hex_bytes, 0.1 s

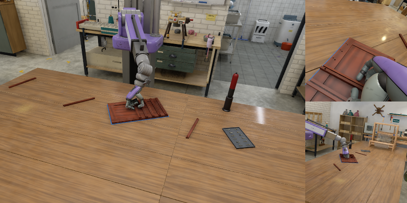R -58 654 988, 30 92 -23, -92 23 -31, 5, tips 18 30 104, 18 65 105, 7 35 81, -8 31 74, -18 30 66. Base. Camera 663, 3 52 86, 100 -5 0

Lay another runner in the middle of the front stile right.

8037FE7F2800800800F1C80080080080080080080080080080080881B7FC80A80C800800800
